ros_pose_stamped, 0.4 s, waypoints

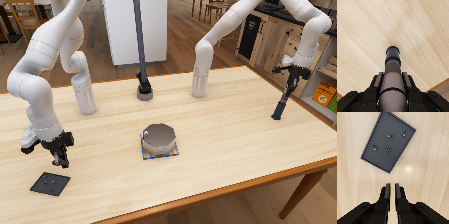R 484 -388 850, 0 1 -100, -100 -5 0, 8. L 386 652 930, 0 0 -100, -77 64 0, 32. Camera 1028 -170 1438, -76 24 -61, 28 96 2
right_pose: {position: {x: 0.4843, y: -0.3883, z: 0.8504}, orientation: {x: -0.723, y: 0.690, z: 0.001, w: 0.003}}
right_gripper: {position: 0.0076}
left_pose: {position: {x: 0.3858, y: 0.6524, z: 0.9304}, orientation: {x: 0.424, y: -0.906, z: 0.001, w: 0.001}}
left_gripper: {position: 0.0324}

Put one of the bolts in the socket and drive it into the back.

right_pose: {position: {x: 0.4952, y: -0.4321, z: 0.8143}, orientation: {x: -0.654, y: 0.757, z: 0.001, w: 0.000}}
right_gripper: {position: 0.0088}
left_pose: {position: {x: 0.3860, y: 0.6523, z: 0.9307}, orientation: {x: 0.426, y: -0.905, z: 0.005, w: 0.003}}
left_gripper: {position: 0.0224}
